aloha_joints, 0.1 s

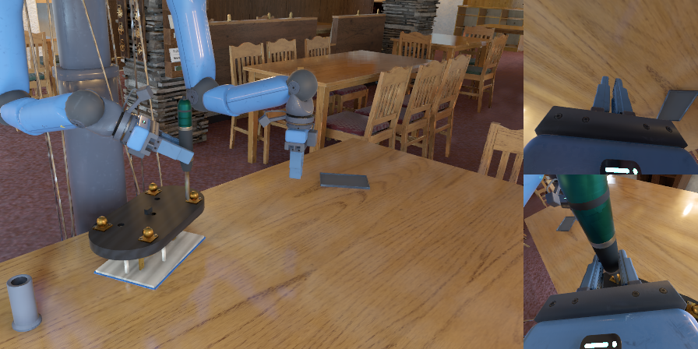R joints -17 -14 120 48 -63 127, 417 39 217, 39 80 -46, 90 -43 1, 30. L joints 19 5 104 0 -109 21, 438 339 117, 1 -1 -100, -64 77 -1, 11. Torso joints 724. Base. Camera 1291 -403 573, -74 55 -38, 58 81 3
[0.334, 0.083, 1.823, 0.002, -1.906, 0.361, 0.11, -0.293, -0.247, 2.094, 0.832, -1.099, 2.209, 0.31, 0.724, 0.000, 0.000, 0.000]

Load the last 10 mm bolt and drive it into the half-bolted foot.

[0.334, 0.087, 1.817, 0.002, -1.906, 0.361, 0.11, -0.295, -0.243, 2.072, 0.834, -1.091, 2.203, 0.00, 0.724, 0.000, 0.000, 0.000]
